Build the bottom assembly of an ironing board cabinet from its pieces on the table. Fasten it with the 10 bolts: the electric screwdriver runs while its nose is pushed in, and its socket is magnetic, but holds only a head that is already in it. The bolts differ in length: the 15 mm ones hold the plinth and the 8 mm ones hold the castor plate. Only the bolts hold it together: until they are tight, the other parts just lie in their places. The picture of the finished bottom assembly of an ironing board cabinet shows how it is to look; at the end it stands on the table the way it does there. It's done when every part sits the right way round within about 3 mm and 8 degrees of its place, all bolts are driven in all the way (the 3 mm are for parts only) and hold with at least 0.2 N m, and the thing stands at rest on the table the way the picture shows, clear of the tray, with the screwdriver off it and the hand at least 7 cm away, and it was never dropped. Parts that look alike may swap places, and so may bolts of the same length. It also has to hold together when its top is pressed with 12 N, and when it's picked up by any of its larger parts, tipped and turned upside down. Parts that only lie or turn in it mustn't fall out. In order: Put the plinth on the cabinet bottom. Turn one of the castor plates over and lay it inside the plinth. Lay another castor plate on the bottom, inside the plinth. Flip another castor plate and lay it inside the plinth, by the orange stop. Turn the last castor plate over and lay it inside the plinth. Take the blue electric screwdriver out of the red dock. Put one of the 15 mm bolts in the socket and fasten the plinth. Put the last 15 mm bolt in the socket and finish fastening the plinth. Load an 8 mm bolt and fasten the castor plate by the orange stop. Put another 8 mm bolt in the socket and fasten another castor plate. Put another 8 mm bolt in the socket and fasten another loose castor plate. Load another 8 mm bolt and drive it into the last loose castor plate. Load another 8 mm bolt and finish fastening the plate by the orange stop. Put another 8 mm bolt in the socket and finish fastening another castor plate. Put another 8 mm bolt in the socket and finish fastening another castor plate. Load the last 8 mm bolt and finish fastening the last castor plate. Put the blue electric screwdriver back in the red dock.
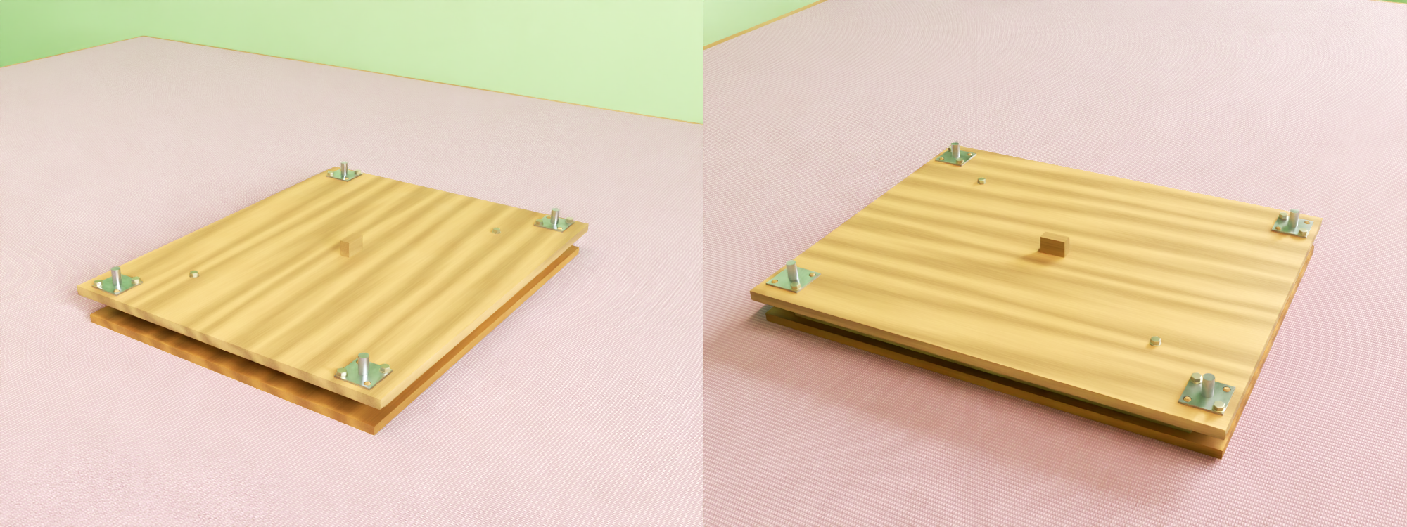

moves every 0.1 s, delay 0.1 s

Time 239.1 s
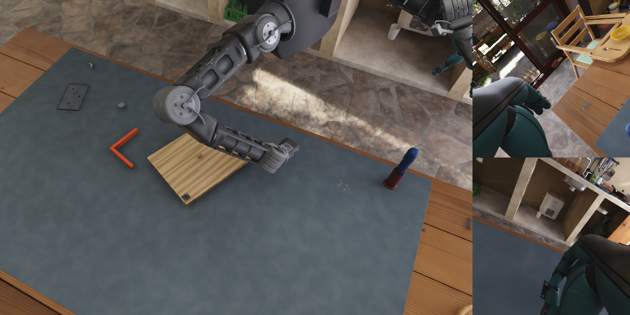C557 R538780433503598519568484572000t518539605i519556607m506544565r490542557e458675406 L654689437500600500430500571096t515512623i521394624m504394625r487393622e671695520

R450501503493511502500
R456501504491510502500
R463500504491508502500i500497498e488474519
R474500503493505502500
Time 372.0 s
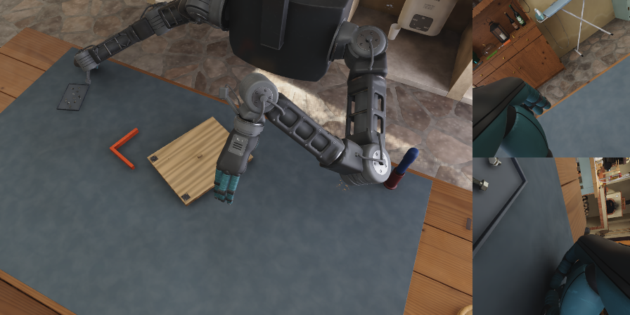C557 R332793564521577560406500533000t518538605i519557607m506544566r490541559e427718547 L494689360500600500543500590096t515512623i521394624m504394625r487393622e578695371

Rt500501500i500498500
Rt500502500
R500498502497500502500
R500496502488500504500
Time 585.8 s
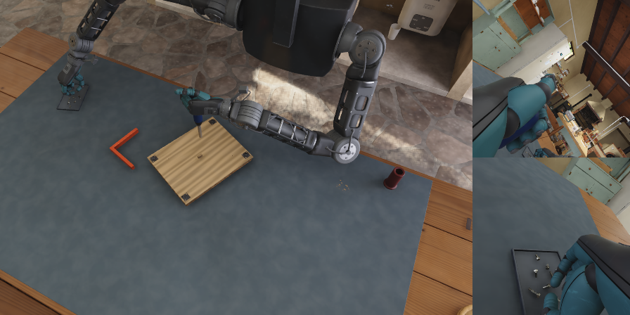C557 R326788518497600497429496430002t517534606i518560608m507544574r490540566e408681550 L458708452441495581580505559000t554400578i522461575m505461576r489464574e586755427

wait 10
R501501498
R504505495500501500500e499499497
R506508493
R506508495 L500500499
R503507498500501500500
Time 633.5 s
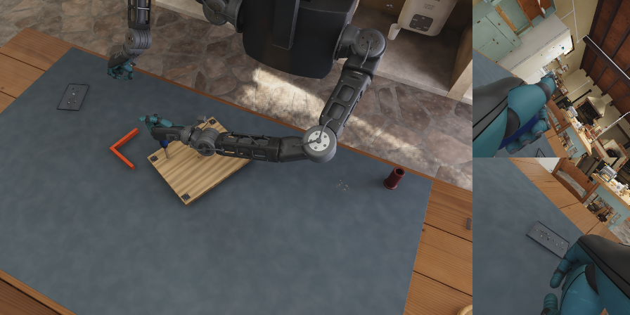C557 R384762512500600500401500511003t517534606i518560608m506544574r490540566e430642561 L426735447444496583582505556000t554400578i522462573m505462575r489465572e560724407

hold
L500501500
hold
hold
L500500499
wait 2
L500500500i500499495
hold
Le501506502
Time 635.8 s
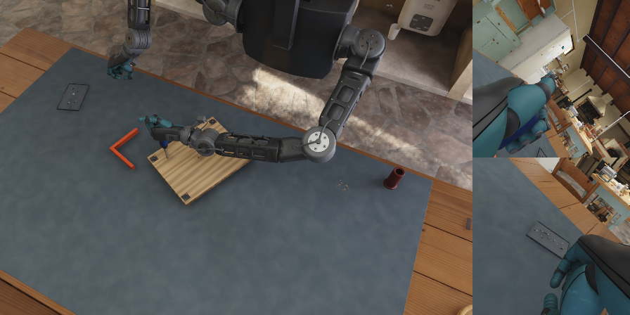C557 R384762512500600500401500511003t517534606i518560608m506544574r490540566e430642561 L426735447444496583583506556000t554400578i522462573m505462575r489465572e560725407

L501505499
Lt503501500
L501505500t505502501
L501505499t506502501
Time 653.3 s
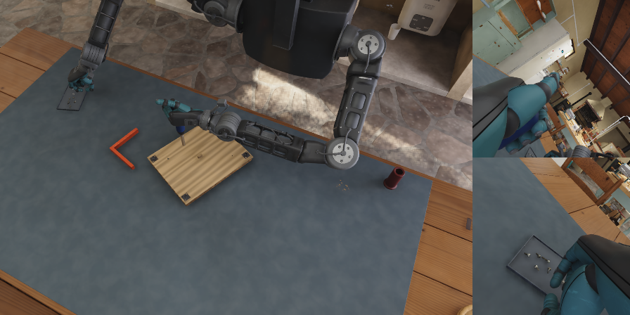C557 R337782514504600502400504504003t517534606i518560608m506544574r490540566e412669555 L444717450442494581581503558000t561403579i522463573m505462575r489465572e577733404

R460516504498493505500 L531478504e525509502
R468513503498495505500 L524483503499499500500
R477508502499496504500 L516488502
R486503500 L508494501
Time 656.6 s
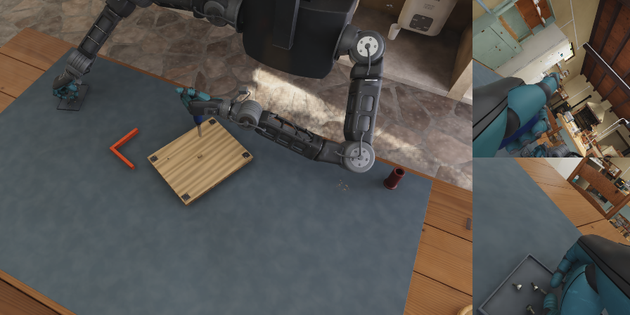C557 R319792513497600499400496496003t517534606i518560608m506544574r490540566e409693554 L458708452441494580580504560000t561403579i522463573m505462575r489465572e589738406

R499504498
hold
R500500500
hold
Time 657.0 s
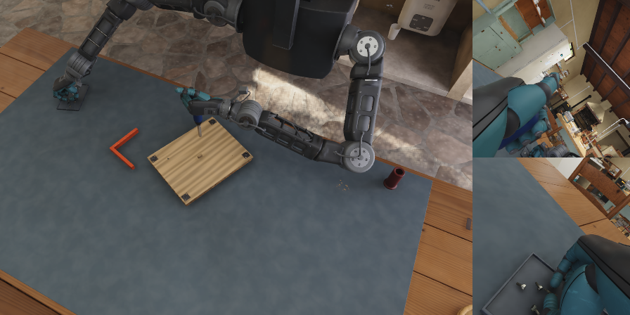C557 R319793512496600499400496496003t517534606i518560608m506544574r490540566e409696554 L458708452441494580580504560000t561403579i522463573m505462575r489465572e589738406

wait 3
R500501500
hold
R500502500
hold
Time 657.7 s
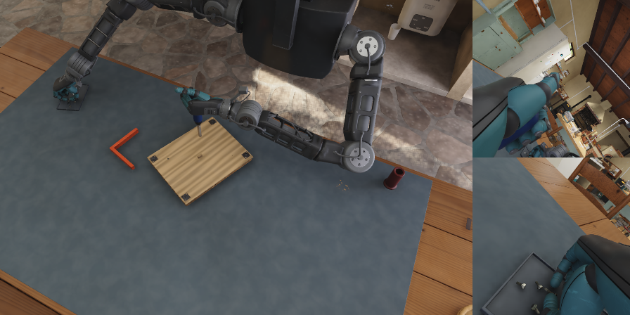C557 R319793512496600499400496496003t517534606i518560608m506544574r490540566e409696554 L458708452441494580580504560000t561403579i522463573m505462575r489465572e589738406

hold
Ri500501500
hold
R500501500
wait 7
Rt501500501
hold
Rt500504500i500495500
hold
Ri501495500
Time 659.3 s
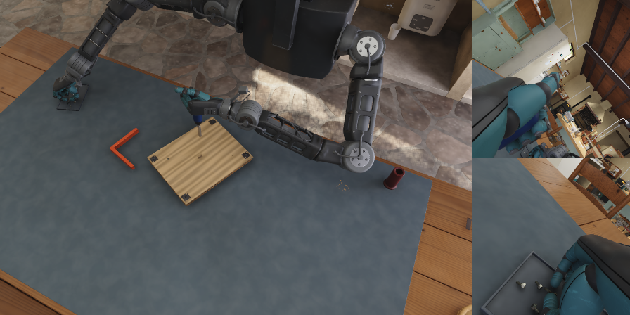C557 R319794512496600499400496496001t518535606i518559608m506544574r490540566e409696554 L457708452441494580580504560000t561403579i522463573m505462575r489465572e589738406

Rt500502500i501495500
hold
Rt500497500i500499500
Rt500500499i500498499m500500499r500500499
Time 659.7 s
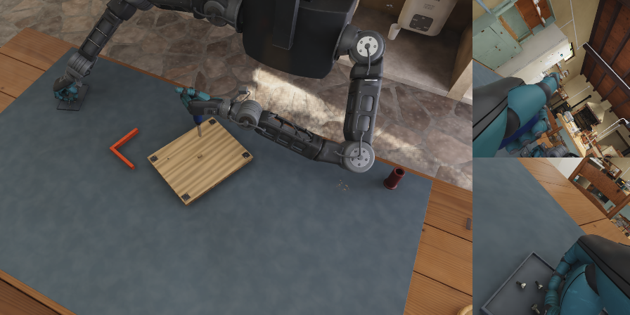C557 R318794512496600499400496496000t518538606i519553608m506544574r490540566e409696554 L457708452441494580580504560000t561403579i522463573m505462575r489465572e589738406

Rt500502499i500497499m500500497r500500497
hold
Rm500500497r500500497
Rm500500497r500501498
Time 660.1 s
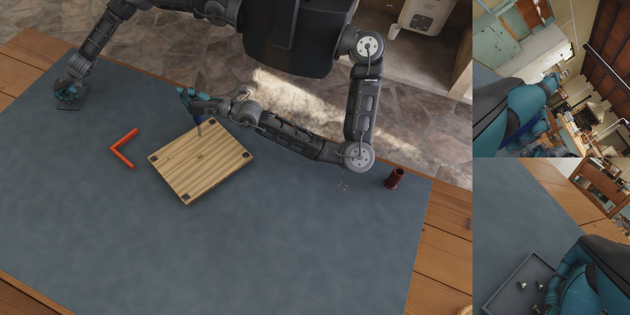C557 R318794512496600499400496496000t517538606i519551607m506544571r490540563e409696554 L457708452441494580580504560000t561403579i522463573m505462575r489465572e589738406

Rm500500497r500501498
hold
Rr500501498
Rm500500499
hold
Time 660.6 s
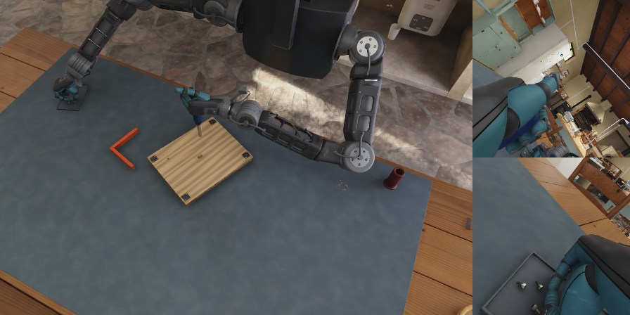C557 R318794512496600499400496496000t517538606i519551607m506544568r490542560e409696554 L457708452441494580580504560000t561403579i522463573m505462575r489465572e589738406

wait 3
R500500500
R501497500
R501494500
R500491500t501502499i501497498
R499488500
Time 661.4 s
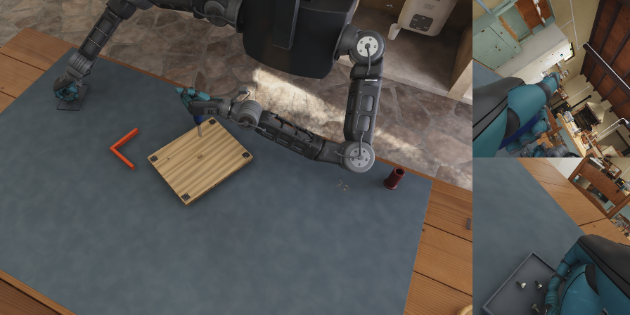C557 R319793512496600499400496496000t517538606i519551608m506544567r490542559e409695554 L458708452441494580580504560000t561403579i522463573m505462575r489465572e589738406

R499487500
R500490500
hold
R500499500
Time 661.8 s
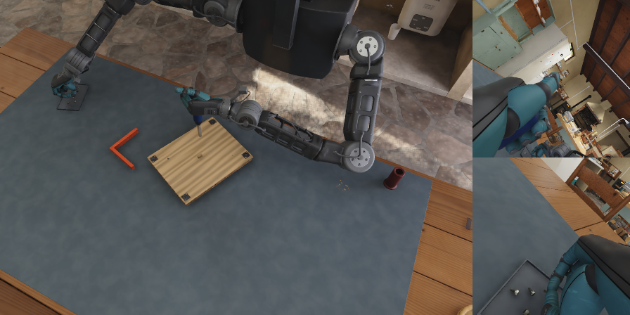C557 R319788512496600499400496496000t518538606i520551608m506544567r490542559e409690555 L457708452441494580580504560000t561403579i522463573m505462575r489465572e589738406

hold
hold
hold
hold
hold
hold
hold
hold
hold
Rt500502499
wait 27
R504500497500502498500
R511499492499506495500
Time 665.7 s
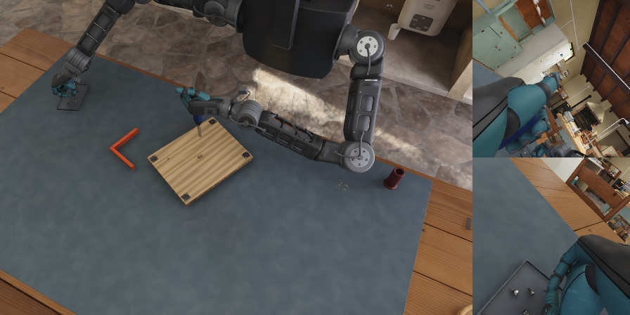C557 R319788512496600499400496496000t518538606i520551608m506544567r490542559e409690555 L458708452441494580580504560000t561403579i522463573m505462575r489465572e589738406

R519498486497510491500t500502500
R524498482496512489500
R527498480496513488500
R529498481496513487500
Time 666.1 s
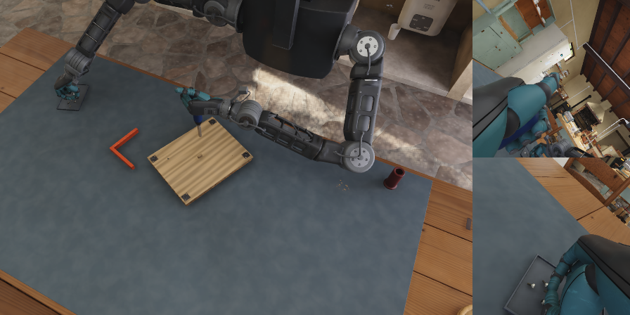C557 R326787507507600495401507508000t518538606i520551608m506544567r490542559e409689554 L458708452441494580580504560000t561403579i522463573m505462575r489465572e589738406

R529498481496513486500
R528498481496513486500
R529499481496513486500
R529498481497513486500
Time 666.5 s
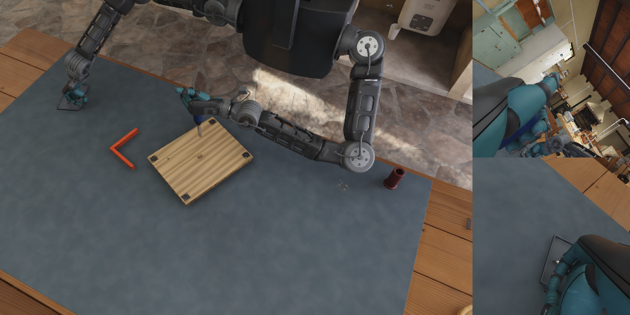C557 R339787499524596487407526526000t518538606i520551608m506544567r490542559e409689554 L457708452441494580580504560000t561403579i522463573m505462575r489465572e589738406

R529498482497513486500
R530497481497513486500
R531496481497512486500
R531497481498512486500
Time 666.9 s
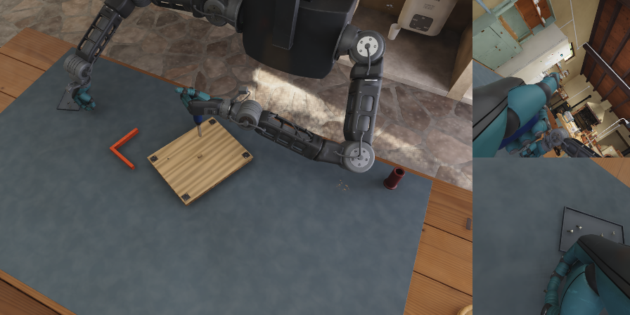C557 R352785491538589476421545541000t518538606i520551608m506544567r490542559e409691554 L458708452441494580580504560000t561403579i522463573m505462575r489465572e589738406

R531498481499512485500
R532498481499512485500
R533498481499512485500t500502499
R534498481500512485500
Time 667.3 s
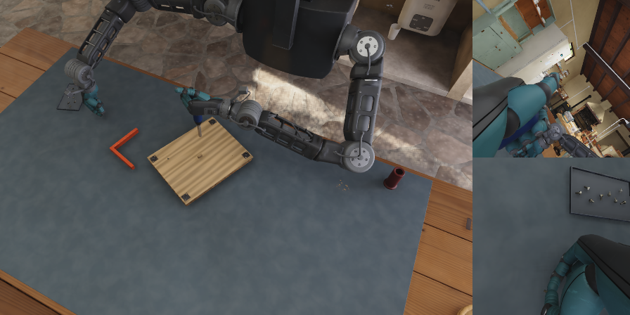C557 R365784482551579466440561552000t518538606i520551608m506544567r490542559e409695553 L458708452441494580580504560000t561403579i522463573m505462575r489465572e589738406

R534497480500511485500
R534497480501511485500
R534496482502511484500
R534495482502510484500
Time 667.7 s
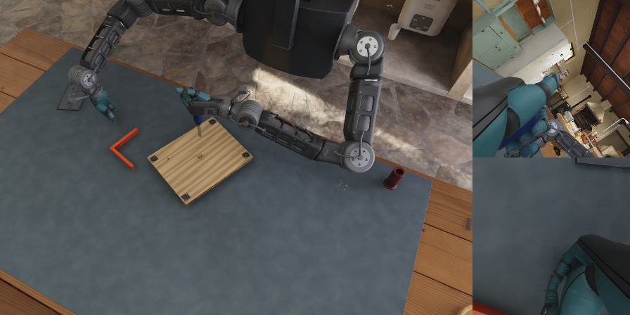C557 R380782474560568457463571560000t518538606i520551608m506544567r490542559e409700551 L458708452441494580580504560000t561403579i522463573m505462575r489465572e589738406

R534494482503510484500
R535494482504510484500
R535494482504509484500
R536495482505509484500
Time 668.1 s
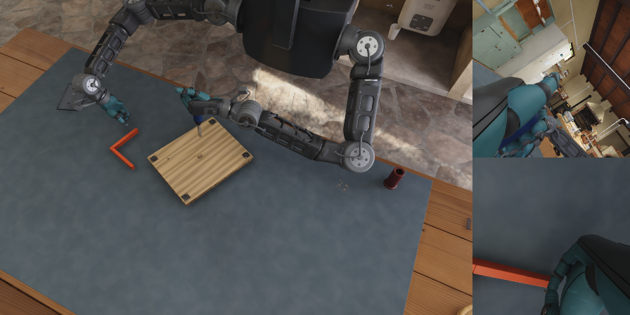C557 R394779466567555450489573567000t518538606i520551608m506544567r490542559e409706548 L458708452441494580580504560000t561403579i522463573m505462575r489465572e589738406

R536495482506508484500
R537494481507508484500
R538494481508507484500
R538493482509506484500
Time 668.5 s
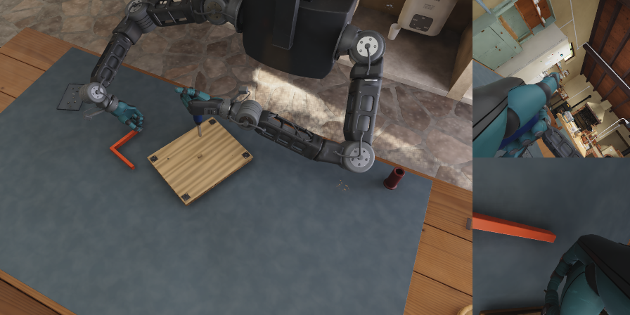C557 R410776458572544446514567573000t518538606i520551608m506544567r490542559e410713545 L458708452441494580580504560000t561403579i522463573m505462575r489465572e589738406

R536492482510505485500
R535492482510505485500
R536491482511504485500
R538491483512504485500
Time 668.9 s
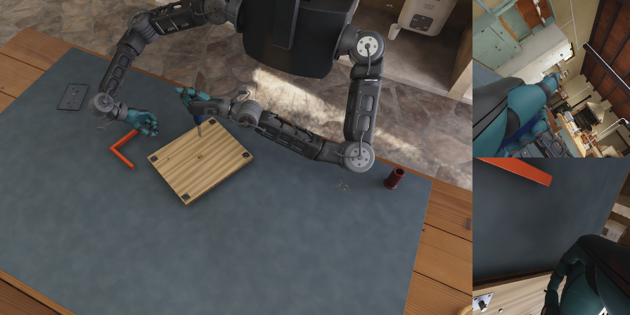C557 R425773451576535445533551579000t518538606i520551608m506544567r490542559e411721539 L458708452441494580580504560000t561403579i522463573m505462575r489465572e589738406

R538492483513502486500
R536493484513501486500
R535492484513500487500
R535491484513499487500
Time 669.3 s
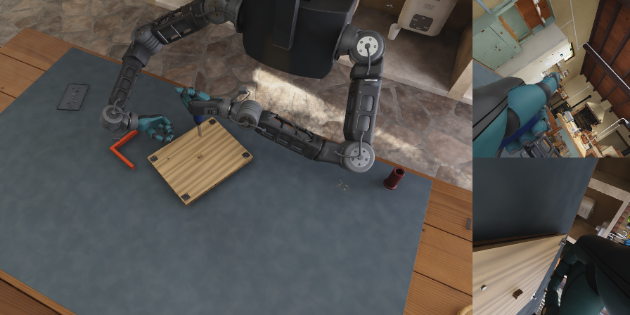C557 R441769444581529448545528585000t518538606i520551608m506544567r490542559e414729531 L458708452441494580580504560000t561403579i522463573m505462575r489465572e589738406

R534491485513498488500
R533492485513497489500
R529493489511497492500
R523492494506499495500
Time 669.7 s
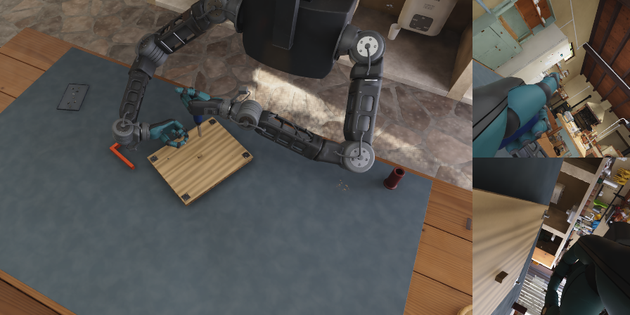C557 R455765438586524456545503589000t518538606i520551608m506544567r490542559e418735521 L458708452441494580580504560000t561403579i522463573m505462575r489465572e589738406

R516493500503500497500
R511493503
R507495503
hold
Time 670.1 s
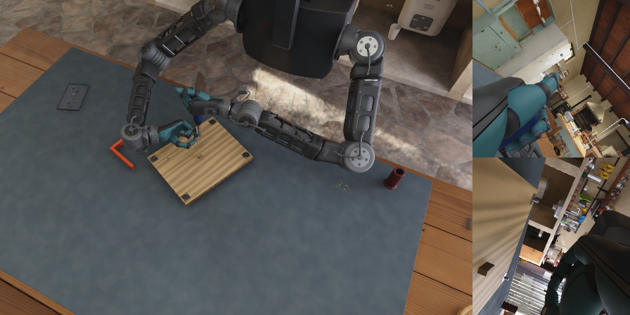C557 R463762437588522458544495590000t518538606i520551608m506544567r490542559e419737520 L458708452441494580580504560000t561403579i522463573m505462575r489465572e589738406

hold
hold
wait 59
L497499497
L494499494
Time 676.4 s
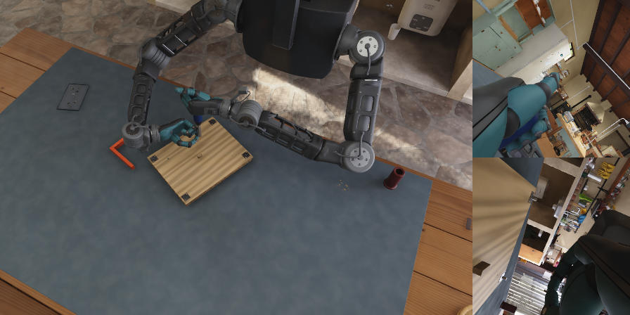C557 R464762437588522458544495590000t518538606i520551608m506544567r490542559e419737520 L457708452441494580580504560000t561403579i522463573m505462575r489465572e589738406

L492499492
L493500493
L495501495
hold
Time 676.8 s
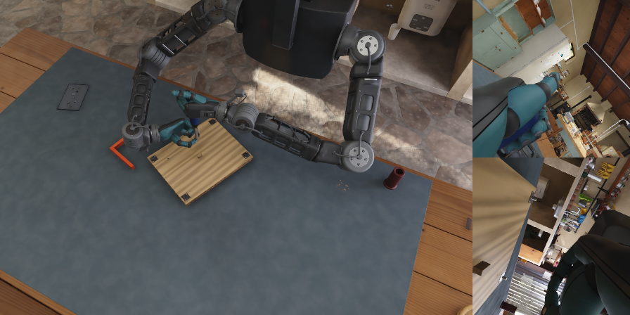C557 R464762437588522458544495590000t518538606i520551608m506544567r490542559e419737520 L455708449441494580580504560000t561403579i522463573m505462575r489465572e588735404

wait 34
L500500500
hold
L500501500
hold
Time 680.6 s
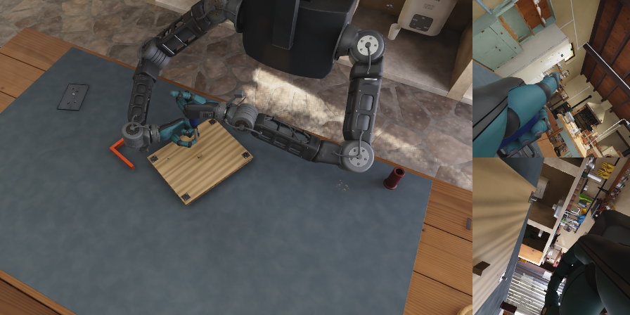C557 R464762437588522458544495590000t518538606i520551608m506544567r490542559e419737520 L454708449441494580580504560000t561403579i522463573m505462575r489465572e587735404

hold
L500500500
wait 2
L499500500
L499501500
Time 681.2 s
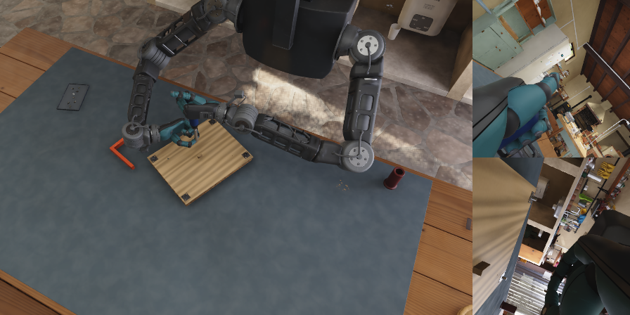C557 R464762437588522458544495590000t518538606i520551608m506544567r490542559e419737520 L454709449441494580580504560000t561403579i522463573m505462575r489465572e588735404

hold
hold
Rt501502499 L500500500
hold
L501500500
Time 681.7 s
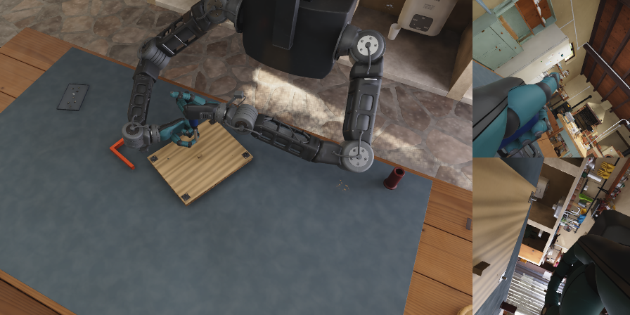C557 R464762437588522458544495590000t518538606i520551608m506544567r490542559e419737520 L454709449441494580580504560000t561403579i522463573m505462575r489465572e587735404

L501500500
hold
Rt500502499 L500501500
hold
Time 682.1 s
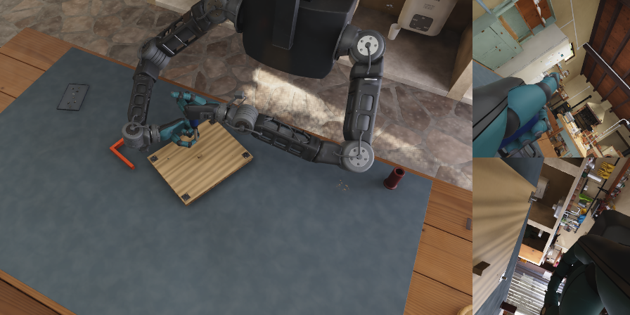C557 R464762437588522458544495590000t518538606i520551608m506544567r490542559e419737520 L455710449441494580580504560000t561403579i522463573m505462575r489465572e588735404

L499501501
hold
L499500500
L499499499
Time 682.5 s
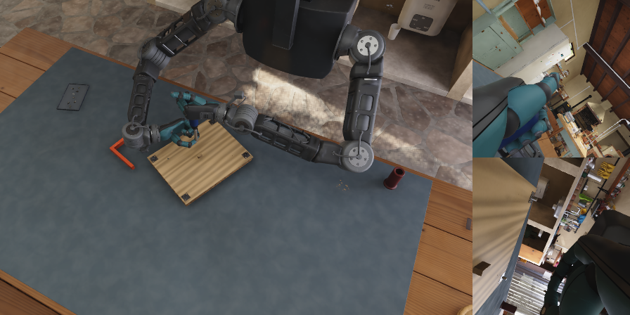C557 R464762437588522458544495590000t519538606i520551608m506544567r490542559e419737520 L454710449441494580580504560000t561403579i522463573m505462575r489465572e588736404

hold
L500500499
L500500499
hold
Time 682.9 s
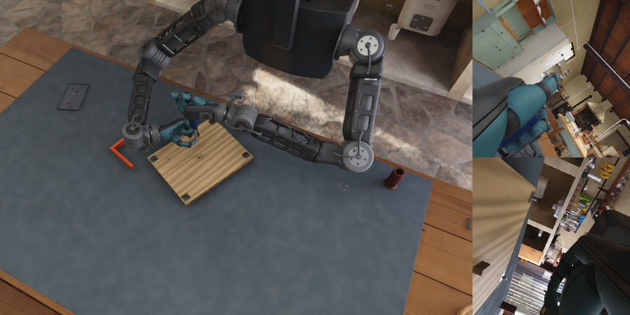C557 R464762437588522458544495590000t519538606i520551608m506544567r490542559e419737520 L454710449441494580580504560000t561403579i522463573m505462575r489465572e587735404

hold
Rt499502499
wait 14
L500498501
L501497501
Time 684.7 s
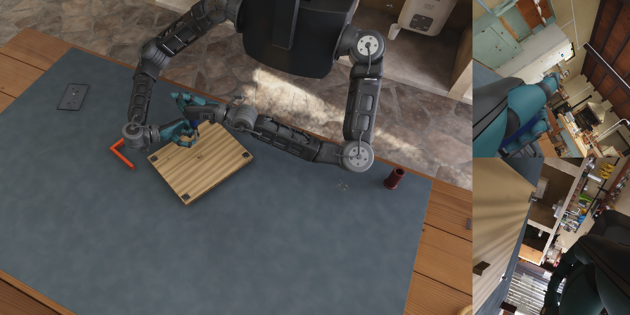C557 R464762437588522458544495590000t518538606i520551608m506544567r490542559e419737520 L454710449441494580580504560000t561403579i522463573m505462575r489465572e588735404

L500495500
L500494500
L500493500
L500492501
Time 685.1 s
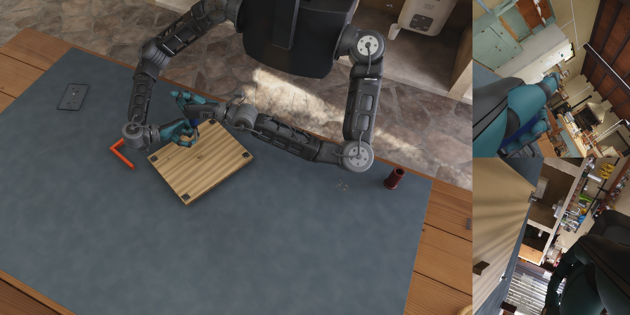C557 R464762437588522458544495590000t517538606i520551608m506544567r490542559e419737520 L454708449441494580580504560000t561403579i522463573m505462575r489465572e587735404

R500500500 L500492500
L501492500
Rt500502499 L505496502
Ri500499500 L508499506
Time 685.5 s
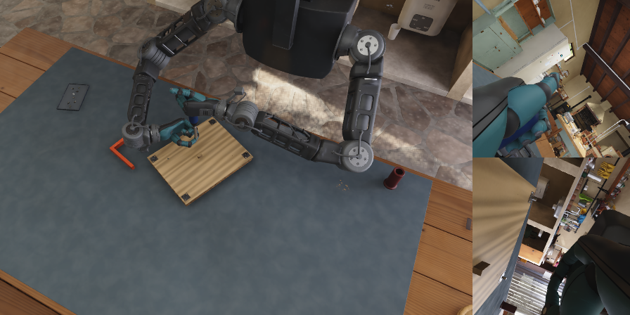C557 R464762437588522458544495590000t518539606i520550607m506544567r490542559e419737520 L455705449441494580580504560000t561403579i522463573m505462575r489465572e587735404

L510502508
L509502508
L506502505
hold
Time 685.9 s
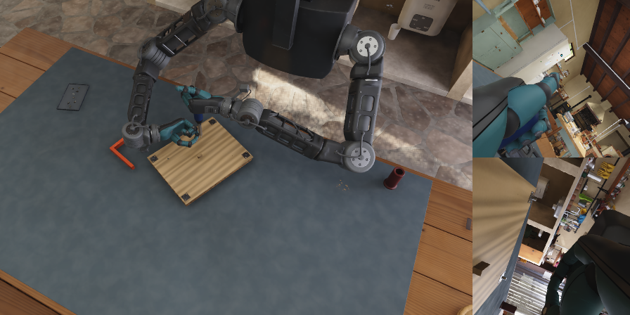C557 R464762437588522458544495590000t517539606i520549607m506544567r490542559e419737520 L459706452441494580580504560000t561403579i522463573m505462575r489465572e590738406

hold
Rt501503499
hold
Rt500503499
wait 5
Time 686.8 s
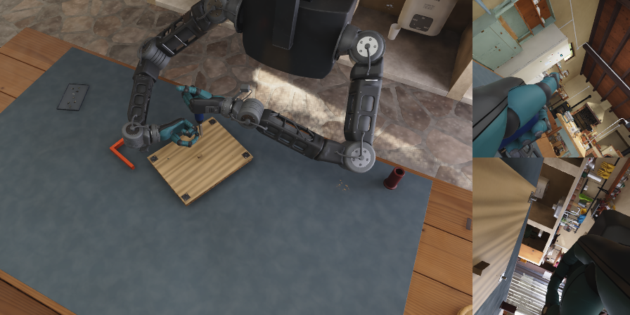C557 R464762437588522458544495590000t517540606i520550607m506544567r490542559e419737520 L459706452441494580580504560000t561403579i522463573m505462575r489465572e590739406

hold
hold
hold
hold
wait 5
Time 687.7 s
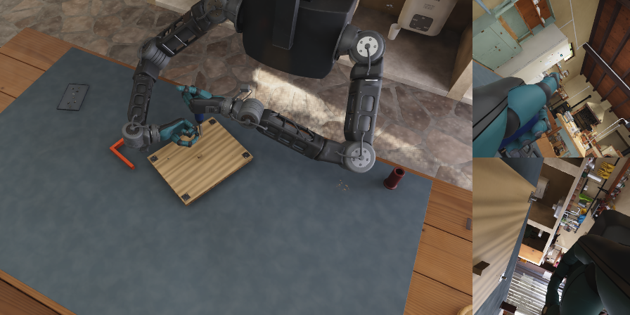C557 R464762437588522458544495590000t517540606i520550607m506544567r490542559e419737520 L459706452441494580580504560000t561403579i522463573m505462575r489465572e590739406

hold
hold
hold
hold
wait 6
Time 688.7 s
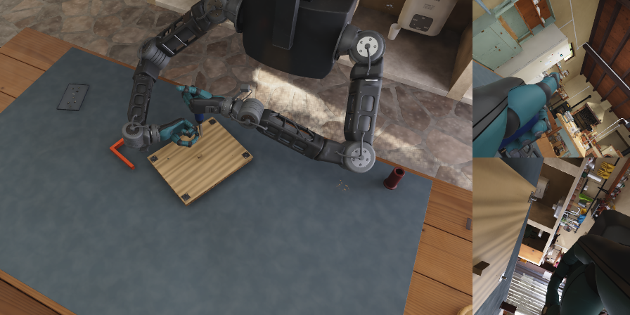C557 R464762437588522458544495590000t517540606i520550607m506544567r490542559e419737520 L459706452441494580580504560000t561403579i522463573m505462575r489465572e590739406

hold
hold
hold
hold
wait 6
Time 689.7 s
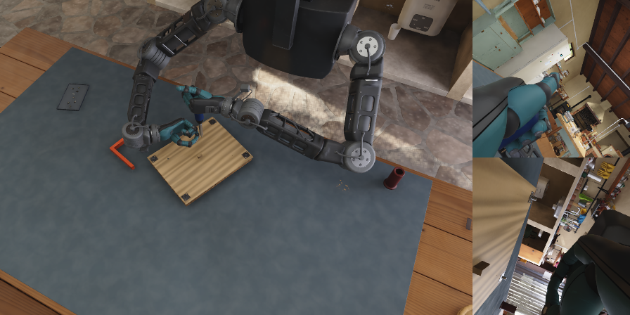C557 R464762437588522458544495590000t517540606i520550607m506544567r490542559e419737520 L459706452441494580580504560000t561403579i522463573m505462575r489465572e590739406

hold
hold
hold
hold
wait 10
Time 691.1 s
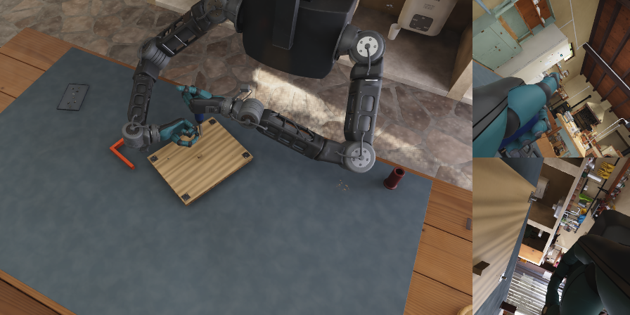C557 R464762437588522458544495590000t517540606i520550607m506544567r490542559e419737520 L459706452441494580580504560000t561403579i522463573m505462575r489465572e590739406

hold
hold
hold
hold
hold
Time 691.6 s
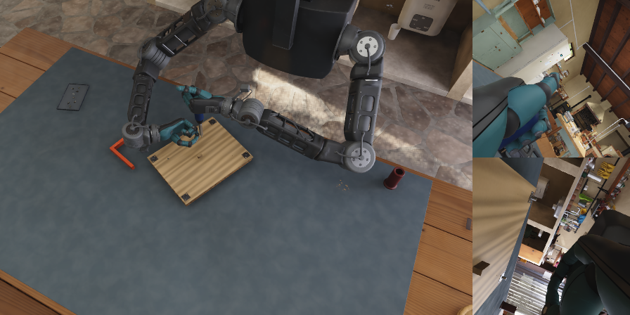C557 R464762437588522458544495590000t517540606i520550607m506544567r490542559e419737520 L459706452441494580580504560000t561403579i522463573m505462575r489465572e590739406

hold
hold
hold
hold
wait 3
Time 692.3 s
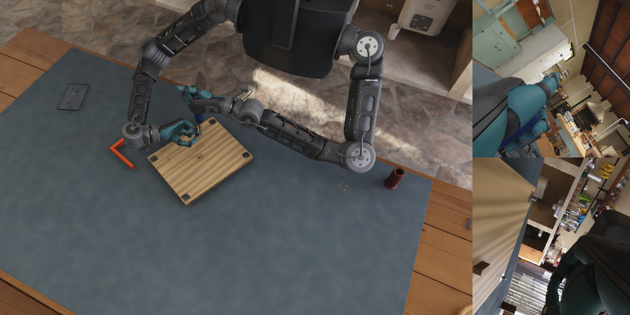C557 R464762437588522458544495590000t517540606i520550607m506544567r490542559e419737520 L459706452441494580580504560000t561403579i522463573m505462575r489465572e590739406

hold
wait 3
R498501501499500502500 L502501500
R491501506496499507500 L508508499499501501500
R483502513493499514500 L517516498
